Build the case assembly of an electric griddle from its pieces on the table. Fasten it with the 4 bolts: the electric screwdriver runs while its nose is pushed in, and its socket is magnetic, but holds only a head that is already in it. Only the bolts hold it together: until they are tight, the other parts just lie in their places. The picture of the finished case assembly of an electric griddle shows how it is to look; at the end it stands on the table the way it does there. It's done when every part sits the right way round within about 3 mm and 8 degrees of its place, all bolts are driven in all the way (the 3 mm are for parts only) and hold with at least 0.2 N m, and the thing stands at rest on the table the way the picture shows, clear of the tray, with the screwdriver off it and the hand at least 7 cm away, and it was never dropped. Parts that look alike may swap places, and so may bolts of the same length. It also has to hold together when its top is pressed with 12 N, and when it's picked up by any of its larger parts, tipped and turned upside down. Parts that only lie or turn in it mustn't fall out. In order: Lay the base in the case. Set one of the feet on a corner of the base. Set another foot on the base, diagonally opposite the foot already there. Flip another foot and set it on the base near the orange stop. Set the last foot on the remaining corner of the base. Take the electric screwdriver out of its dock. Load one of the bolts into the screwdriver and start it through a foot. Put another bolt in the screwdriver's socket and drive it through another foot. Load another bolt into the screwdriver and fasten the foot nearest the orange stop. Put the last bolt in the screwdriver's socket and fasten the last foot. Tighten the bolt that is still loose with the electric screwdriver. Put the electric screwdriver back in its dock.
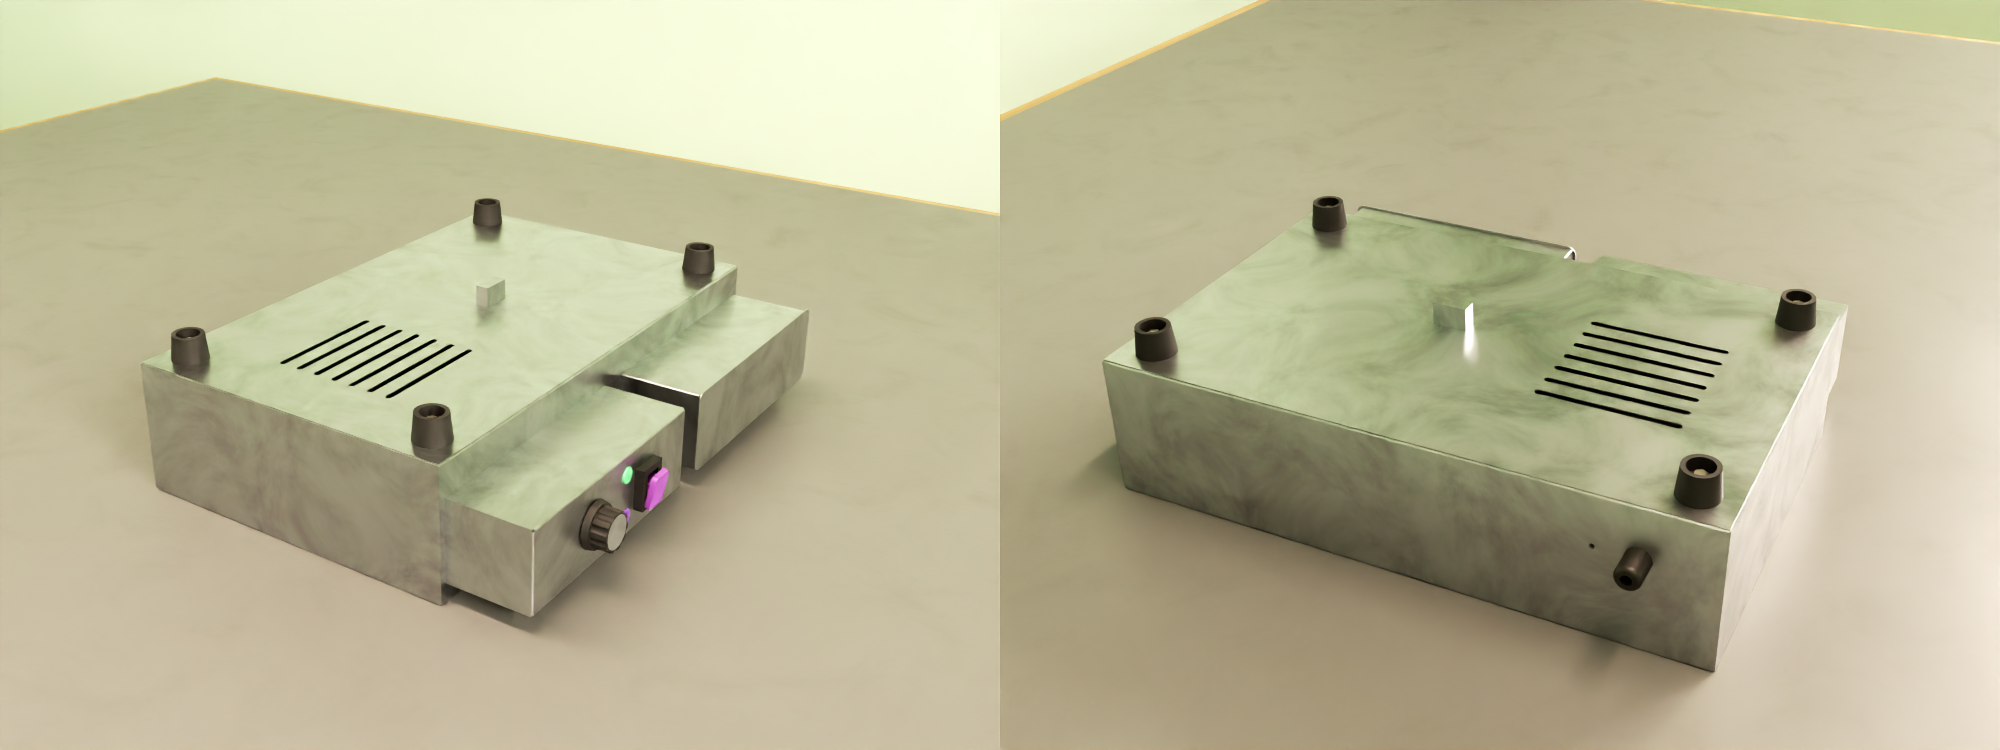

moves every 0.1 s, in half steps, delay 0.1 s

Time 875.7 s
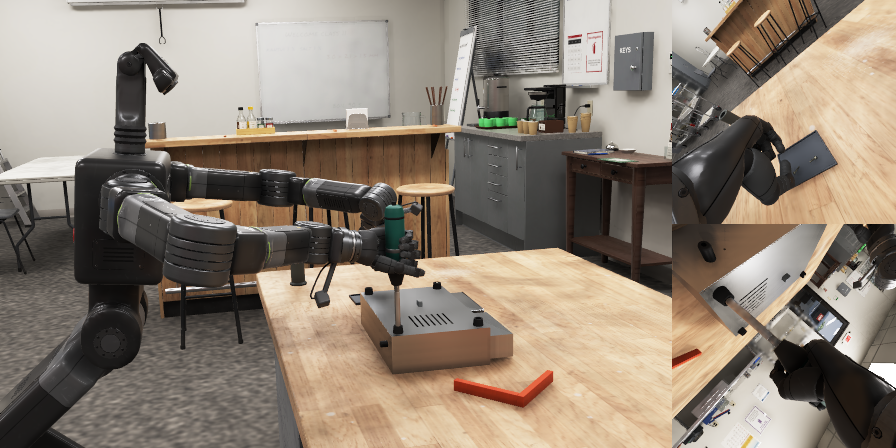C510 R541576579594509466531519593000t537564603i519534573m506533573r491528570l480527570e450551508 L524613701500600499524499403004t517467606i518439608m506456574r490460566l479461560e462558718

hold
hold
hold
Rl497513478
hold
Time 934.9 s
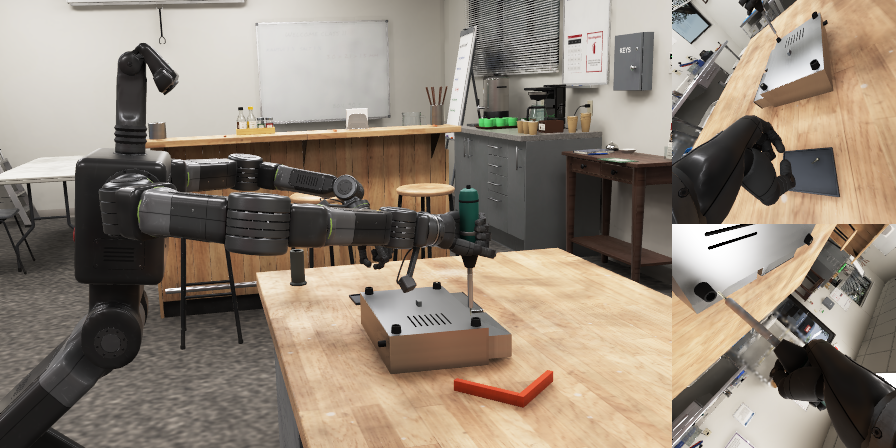C510 R578571589598509483515518597000t537565602i519534573m505532573r491528570l479527569e470545525 L521612704500600500437500578004t518467606i518439608m506457574r490460566l479461559e437551752

Rt496509495l497513479
Rr499514480
hold
hold
hold
hold
hold
hold
Rt497509494l498514478
hold
Rr498514480
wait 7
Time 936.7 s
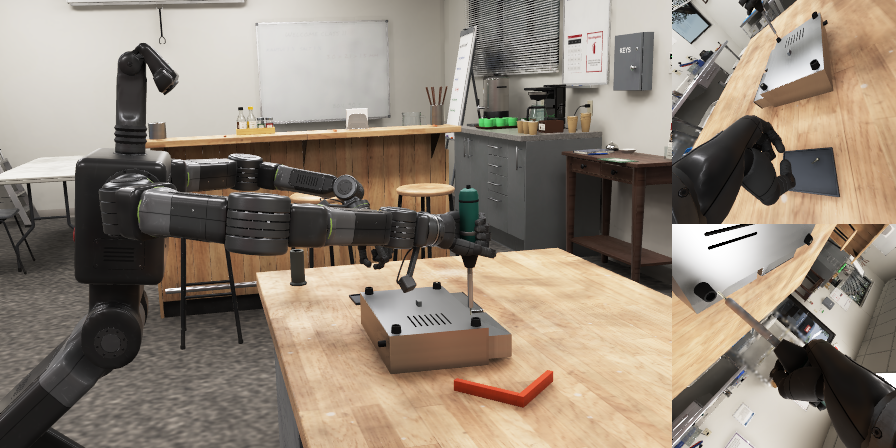C510 R578571589598509483515518597000t537565602i519534573m505532573r491528570l480527569e470545525 L521612704500600500437500578004t518467606i518439608m506457574r490460566l479461559e437551752

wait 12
Rl497514479
hold
hold
hold
hold
Rl498514479
hold
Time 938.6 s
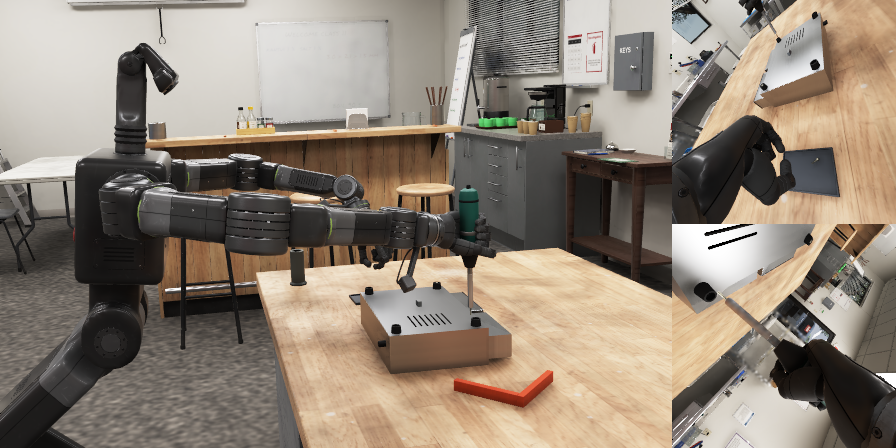C510 R578571589598509483515518597000t537565602i519534573m505532573r491528570l480527569e470545525 L521612704500600500437500578004t518467606i518439608m506457574r490460566l479461559e437551752

hold
Rt498509495
hold
hold
Rt497509494
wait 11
Rl497513478
hold
Rt496509494
hold
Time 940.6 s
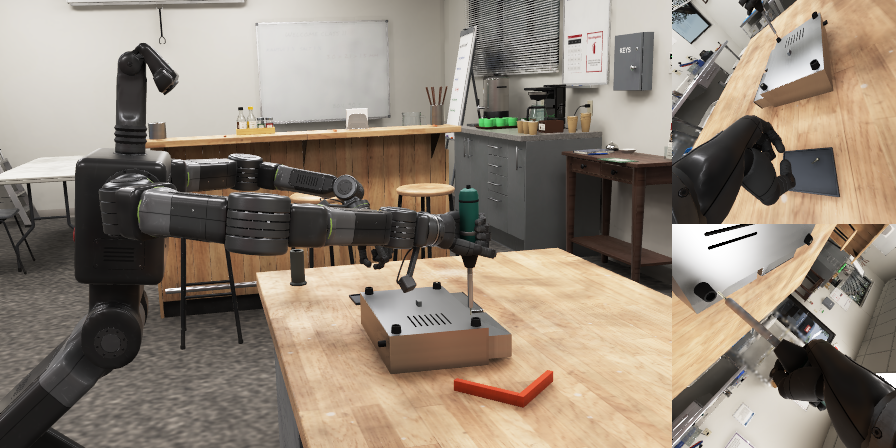C510 R578571589598509483515518597000t537565602i519534573m505532573r491528570l479527569e470545525 L521612704500600500437500578004t518467606i518439608m506457574r490460566l479461559e437551752

hold
Ri503510480
hold
hold
hold
Rl498514478
hold
hold
hold
Rt497508495
hold
Ri502510480
hold
hold
hold
Rm500512483
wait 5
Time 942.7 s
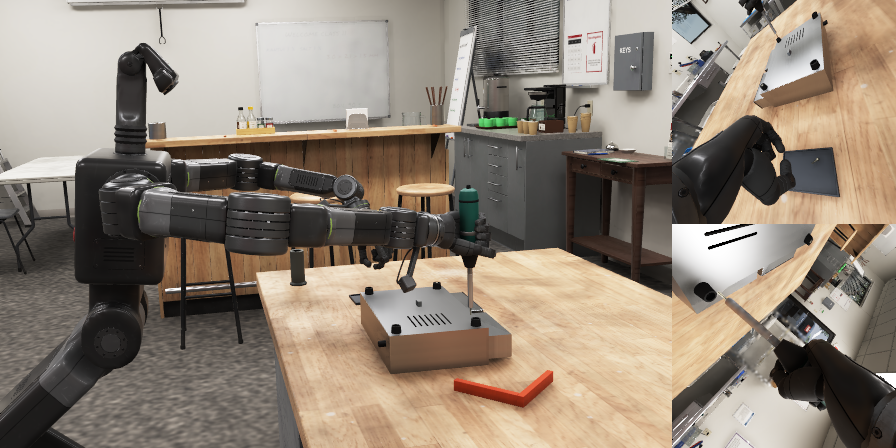C510 R578571589598509483515518597000t537565602i519534573m506532573r491528570l480527569e470545525 L521612704500600500437500578004t518467606i518439608m506457574r490460566l479461559e437551752

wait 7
Rl497514479
hold
hold
hold
hold
Rt498508495
hold
Rl498514478
